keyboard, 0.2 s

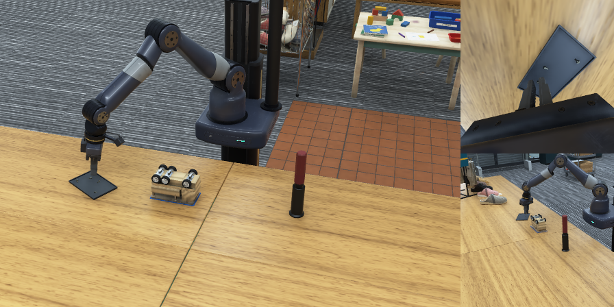R -456 1083 1638, -14 99 -1, 10 0 -99, 10. Base. Camera 1120, 0 53 85, 100 -1 0

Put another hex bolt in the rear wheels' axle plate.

> a3 f6 q1
